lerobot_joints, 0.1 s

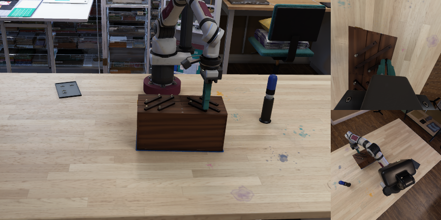R joints -12 41 71 -23 81 -105, 479 103 178, 0 0 -100, 100 7 0, 5. Camera 1669 -161 808, -87 9 -48, 8 100 4
{"j1.pos": -12.1, "j2.pos": 40.9, "j3.pos": 70.9, "j4.pos": -23.0, "j5.pos": 80.9, "j6.pos": -105.0, "grip.pos": 6}

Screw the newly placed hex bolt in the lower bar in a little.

{"j1.pos": -12.1, "j2.pos": 41.1, "j3.pos": 70.9, "j4.pos": -22.9, "j5.pos": 80.7, "j6.pos": -76.5, "grip.pos": 0}
